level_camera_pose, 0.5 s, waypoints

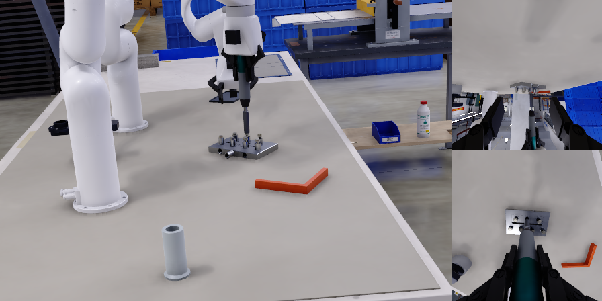R 21 372 1878, -2 100 0, 84 1 -55, 30. L -10 500 2151, 2 64 -77, 100 0 2, 70. Camera 588, -2 30 95, 100 7 0
R505593719498600500584501445030 L497625788502564423600500502070

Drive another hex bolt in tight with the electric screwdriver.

R505593719498600499583501445000
